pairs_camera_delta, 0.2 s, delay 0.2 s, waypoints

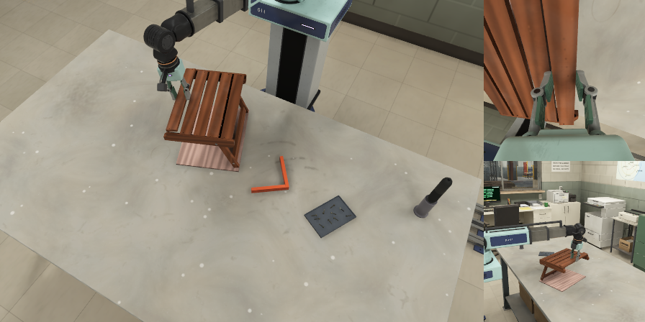R -209 -227 1310, 15 59 79, -98 -2 20, 36. Base. Camera 1177, 0 -55 -83

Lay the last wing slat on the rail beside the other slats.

position x=+1 y=+3 z=+5 rotation rx=+1.7 ry=+0.0 rz=+0.0 grip=-11 | base forward=+0 left=+0 turn_left=+0.0
